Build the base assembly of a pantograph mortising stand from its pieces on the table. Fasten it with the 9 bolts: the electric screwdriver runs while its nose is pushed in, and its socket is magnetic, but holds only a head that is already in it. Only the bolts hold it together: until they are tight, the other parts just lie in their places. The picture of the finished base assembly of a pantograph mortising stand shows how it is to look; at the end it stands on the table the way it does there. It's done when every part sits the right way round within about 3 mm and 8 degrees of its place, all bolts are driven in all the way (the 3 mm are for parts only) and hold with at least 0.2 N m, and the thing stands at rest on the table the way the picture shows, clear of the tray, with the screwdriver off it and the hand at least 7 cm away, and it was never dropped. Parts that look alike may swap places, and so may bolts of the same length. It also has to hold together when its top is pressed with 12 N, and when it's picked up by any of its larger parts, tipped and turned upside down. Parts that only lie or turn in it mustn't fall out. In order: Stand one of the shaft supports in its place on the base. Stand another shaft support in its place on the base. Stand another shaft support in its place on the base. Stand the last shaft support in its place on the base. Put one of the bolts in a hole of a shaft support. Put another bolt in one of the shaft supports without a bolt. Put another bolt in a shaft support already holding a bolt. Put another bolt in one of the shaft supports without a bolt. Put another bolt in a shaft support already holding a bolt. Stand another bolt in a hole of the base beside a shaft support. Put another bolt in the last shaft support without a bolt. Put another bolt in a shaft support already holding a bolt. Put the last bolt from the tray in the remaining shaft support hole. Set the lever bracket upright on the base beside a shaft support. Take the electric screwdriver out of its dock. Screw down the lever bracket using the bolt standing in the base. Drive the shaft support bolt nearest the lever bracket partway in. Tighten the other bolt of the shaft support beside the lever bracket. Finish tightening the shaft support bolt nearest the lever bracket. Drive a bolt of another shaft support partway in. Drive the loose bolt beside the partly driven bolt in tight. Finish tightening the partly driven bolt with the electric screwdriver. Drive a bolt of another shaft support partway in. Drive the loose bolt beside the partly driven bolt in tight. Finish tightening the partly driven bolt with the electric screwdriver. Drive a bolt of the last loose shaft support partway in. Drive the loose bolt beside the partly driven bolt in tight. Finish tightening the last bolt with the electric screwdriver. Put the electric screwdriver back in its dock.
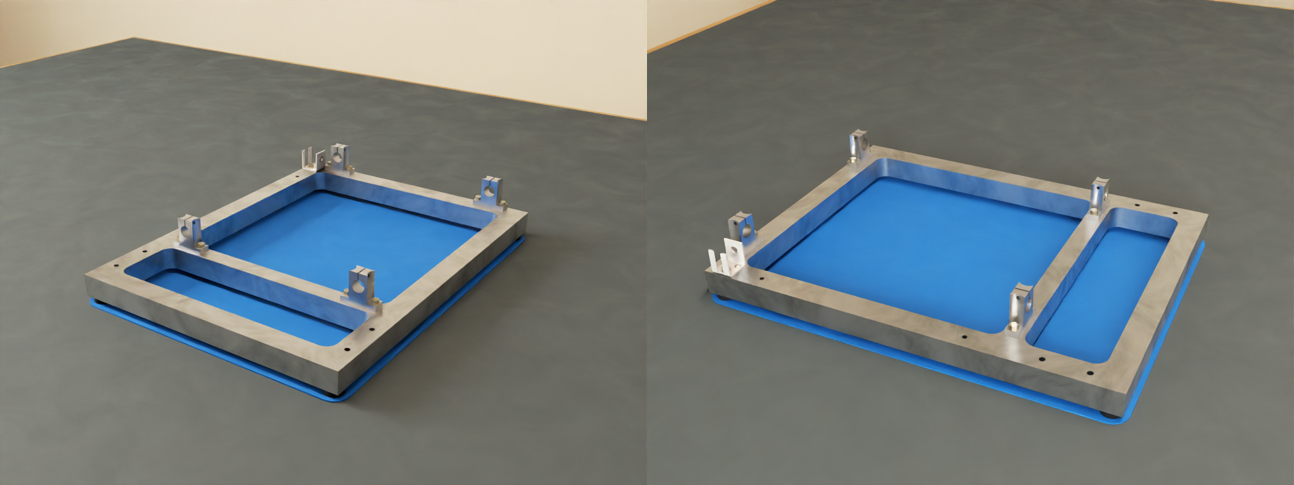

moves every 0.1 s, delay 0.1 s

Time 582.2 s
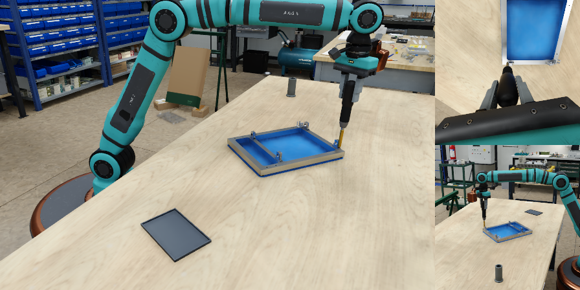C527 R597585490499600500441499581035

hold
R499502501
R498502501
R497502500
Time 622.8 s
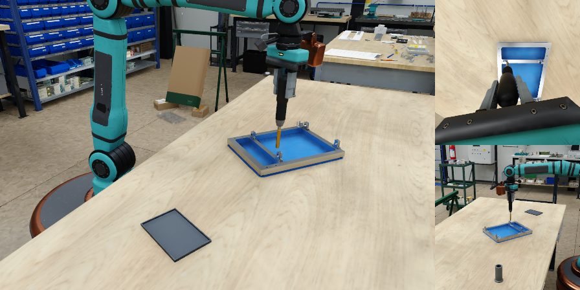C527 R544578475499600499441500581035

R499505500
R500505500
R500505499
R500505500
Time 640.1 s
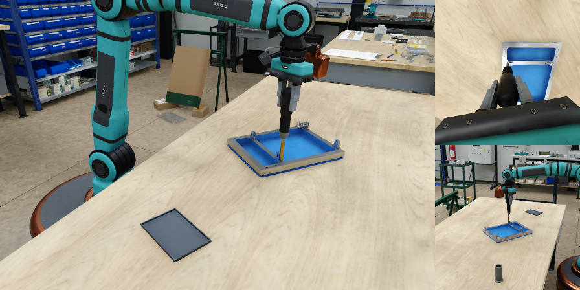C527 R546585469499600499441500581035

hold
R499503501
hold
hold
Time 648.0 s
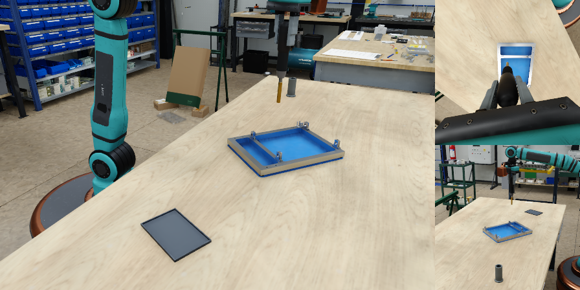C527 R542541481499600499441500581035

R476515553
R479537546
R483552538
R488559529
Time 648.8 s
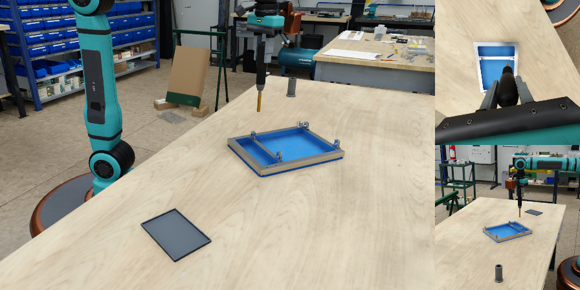C527 R532563506498600499441500581035

R498526502
R498516501
hold
hold
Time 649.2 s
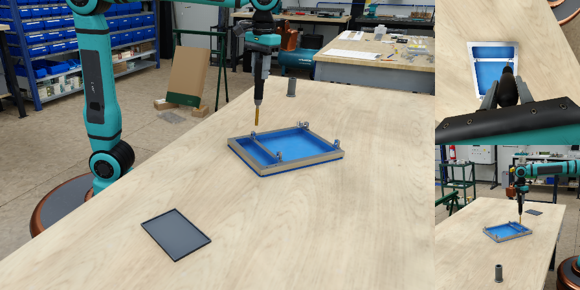C527 R531574507499600499441500581035

hold
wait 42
R499499500
R498501499
R498504499
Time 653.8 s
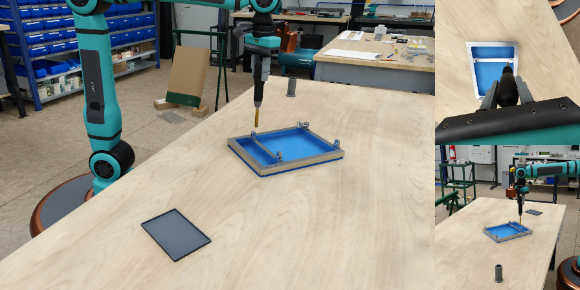C527 R531575507499600499441500581035

R497505498
R497506499
R498505499
R498505500
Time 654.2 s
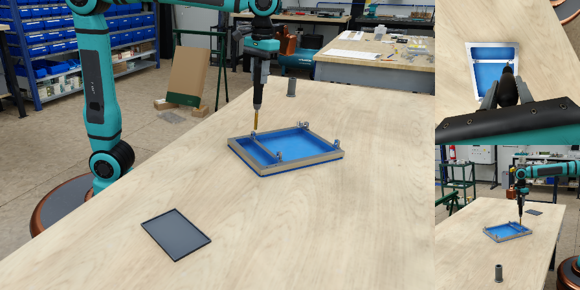C527 R530577507499600499441500581035

R499505500
R499506501
R499506501
R498506502
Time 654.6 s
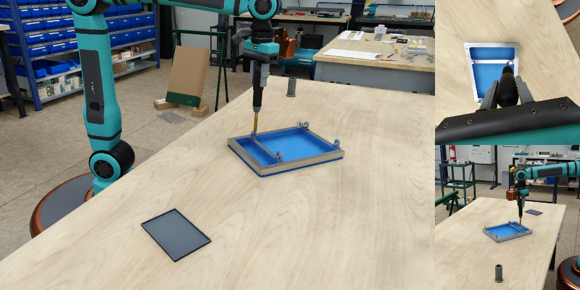C527 R530579507499600499441500581035

R498506502
R498505502
R499505501
R499504501
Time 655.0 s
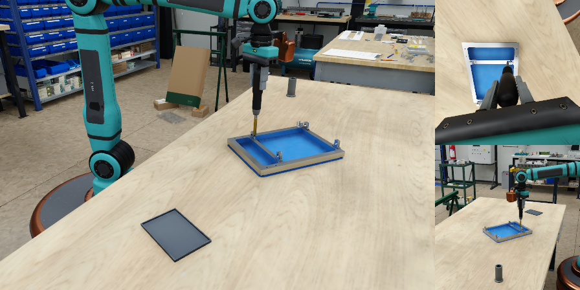C527 R530582508499600499441500581035

R499504500
hold
hold
R499499500
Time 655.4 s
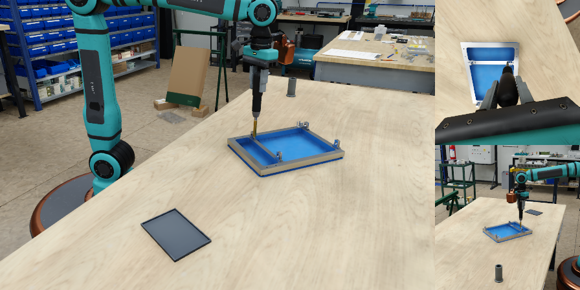C527 R530584508499600499441500581035

hold
hold
hold
hold
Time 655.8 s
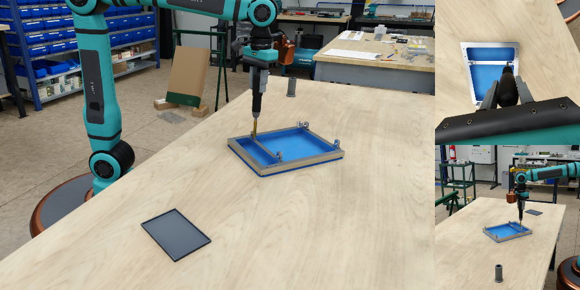C527 R530584508499600499441500581035

hold
hold
R498499500
hold
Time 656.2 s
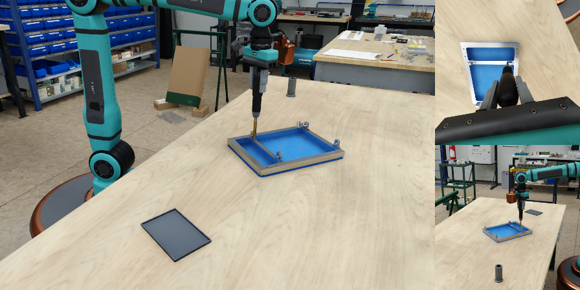C527 R530584508499600499441500581035

R499500500
hold
R501500499
hold
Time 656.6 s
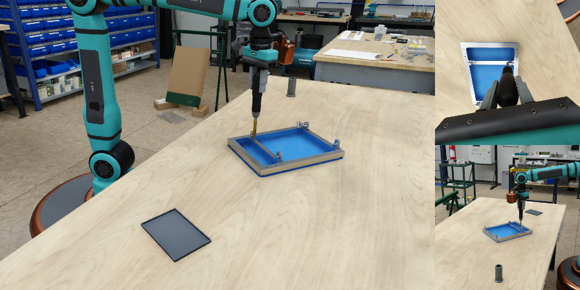C527 R530584508498600499441500581035

R500501500
R500502500
R499504500
hold
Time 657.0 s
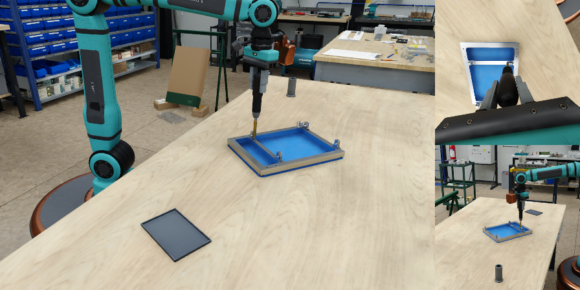C527 R530584508498600499441500581035

R500504500
hold
R500504501
R499503501
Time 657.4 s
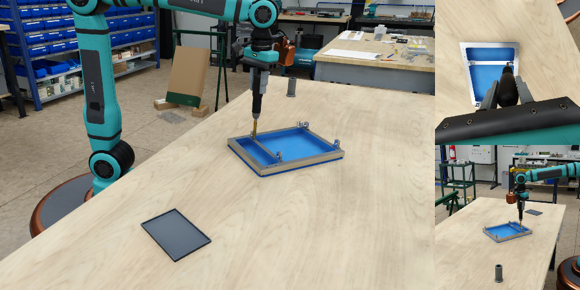C527 R530585508498600499441499581035

R498503500
hold
R499503499
R500503499
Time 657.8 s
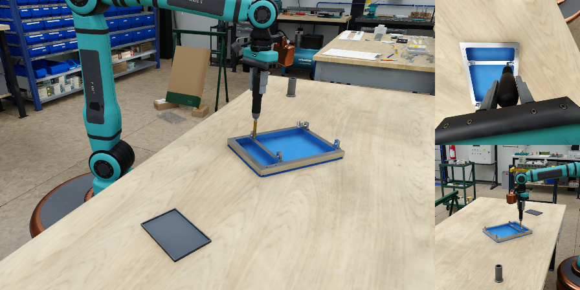C527 R530585508498600499441500581035

hold
R500504500
hold
R499504501
hold
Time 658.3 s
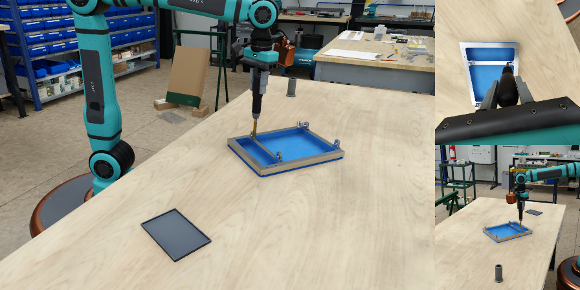C527 R530585508498600499441499581035

R498504501
R498504500
R498502500
R499500500
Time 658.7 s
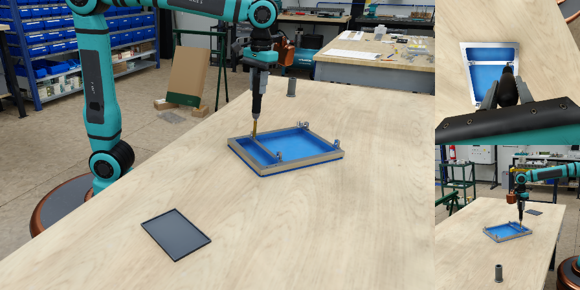C527 R530585508499600499441500581035

R500499500
hold
hold
hold
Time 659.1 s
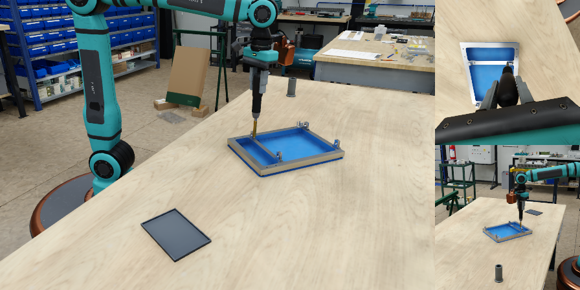C527 R530584508498600499441500581035

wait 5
R499500500
hold
R500499500
R500499500
R501499499
R501499499
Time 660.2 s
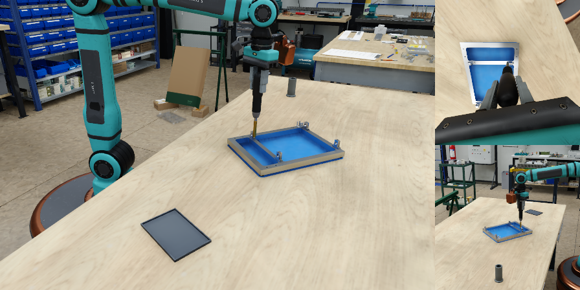C527 R530584508498600499441499581035

hold
R501500499
R500500500
R499500500
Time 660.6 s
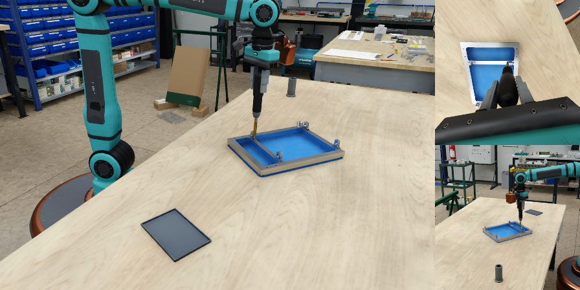C527 R531584507498600499441499581035

R497501501
hold
R498503500
R499504500
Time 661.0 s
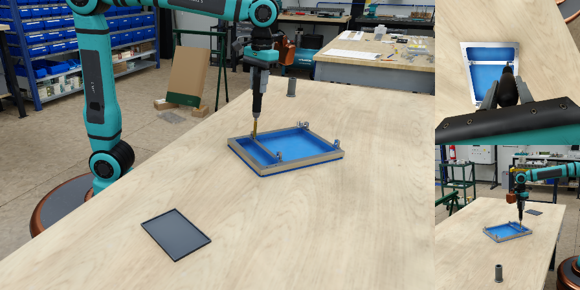C527 R530584508498600499441500581035

R499505500
R499505500
hold
R499504500
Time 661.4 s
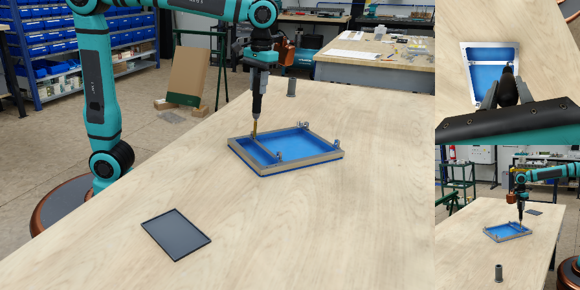C527 R530585508498600499441500581035

R499504501
hold
hold
R498504499
R498503499
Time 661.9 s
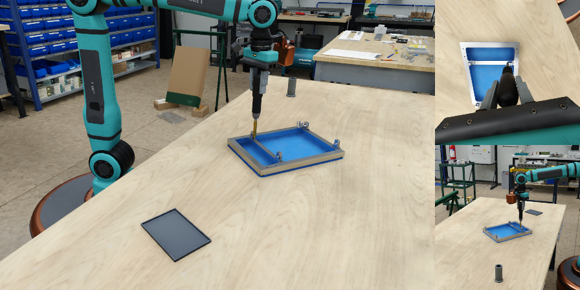C527 R530585508498600499441500581035

R499501499
R499499500
hold
R499500500
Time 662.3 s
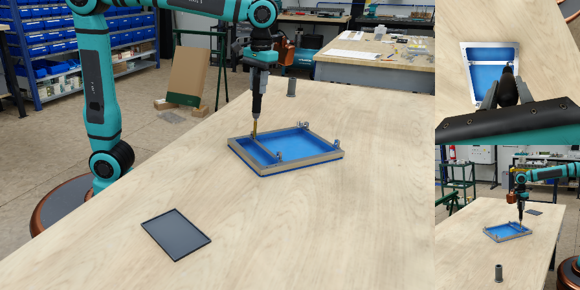C527 R530585508498600499441500581035

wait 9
R499498500
R499493500
R499485500
R500478500
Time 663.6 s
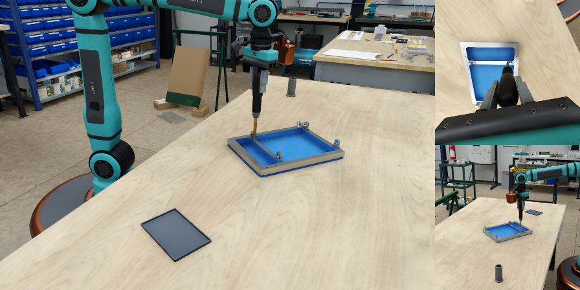C527 R530584508498600499441500581035

R500471500
R500471500
R500481501
R500492501
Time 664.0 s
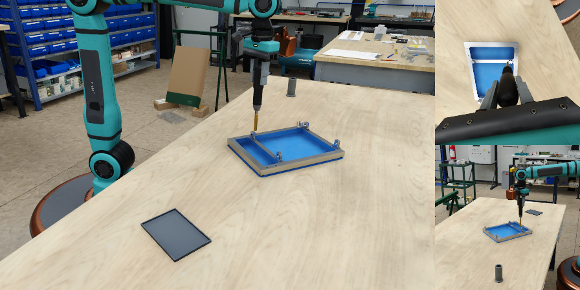C527 R530577508499600499441500581035

R500499501500500499500
hold
hold
hold
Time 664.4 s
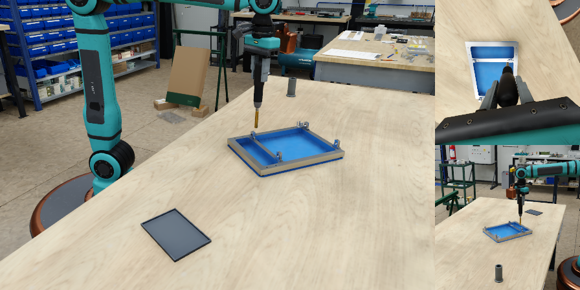C527 R531575508499600499441501581035

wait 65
R497498502
R495498505
R492498509
R490499513
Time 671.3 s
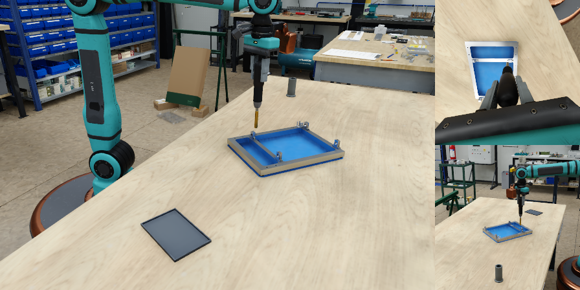C527 R530576509499600499441501581035

R489499513
R490500512
R490500509500500499500
R490500508499500497500
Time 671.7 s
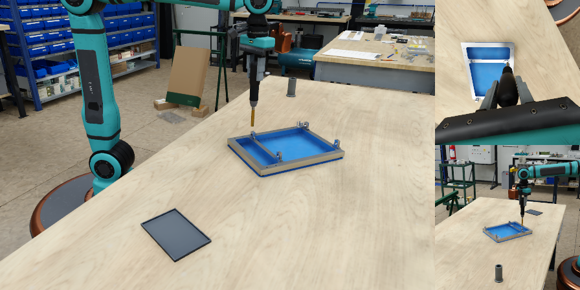C527 R527576513500600499441501581035

R489501507498500495500
R487502506497500493500
R487504506497500492500
R487504505496500492500
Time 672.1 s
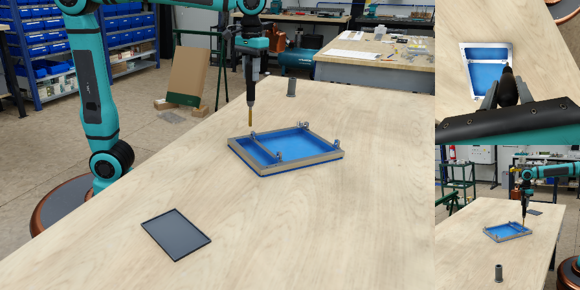C527 R524577515504600497441505581035

R490504505497500493500
R492503503
R496502502499500497500
hold
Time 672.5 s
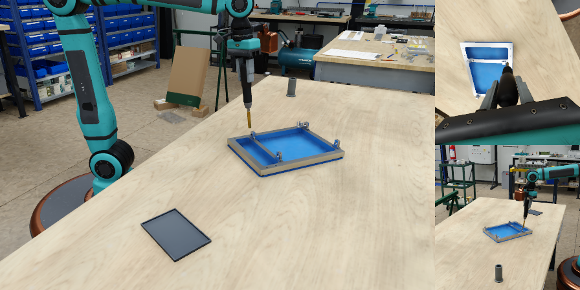C527 R521579516512599493442512580035

hold
R498498500
hold
hold
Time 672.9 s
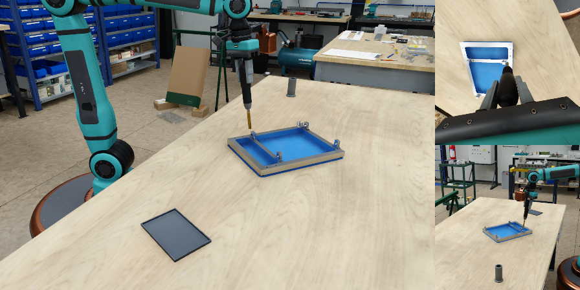C527 R521579516513599493442513580035

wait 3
R499499500
R500500500
R500502499
R500502499
R500503499
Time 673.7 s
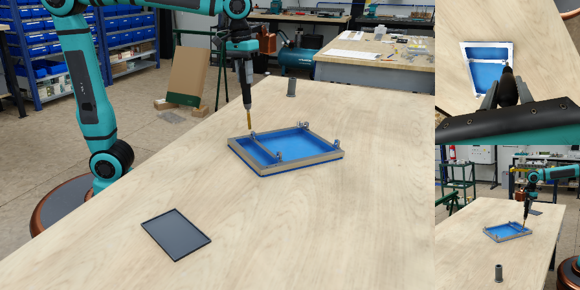C527 R521580516513599493442513580035

R500503499
R500504498
R500504499
R500504500
